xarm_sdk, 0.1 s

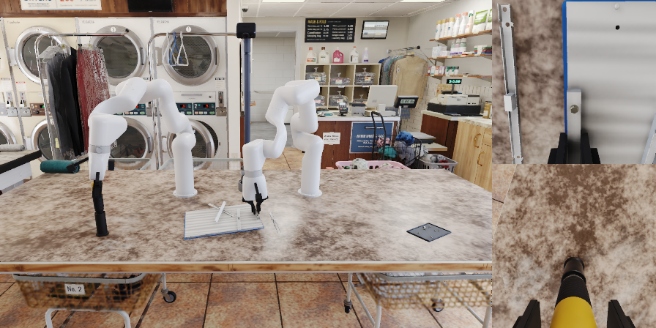R 510 -579 189, 6 -14 -99, -93 -36 -1, 60. L 388 35 58, 0 7 -100, 15 -99 -7, 10. Camera 1715 -6 627, -96 0 -27, 0 100 0
right.set_servo_cartesian([509.7, -579.4, 189.0, -179.5, -9.1, -69.3])
right.set_gripper_position(577)
left.set_servo_cartesian([387.7, 34.7, 58.0, -175.9, -0.4, 8.8])
left.set_gripper_position(97)

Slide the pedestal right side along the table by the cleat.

left.set_servo_cartesian([387.4, 35.8, 55.0, -176.4, -0.4, 8.9])
left.set_gripper_position(0)
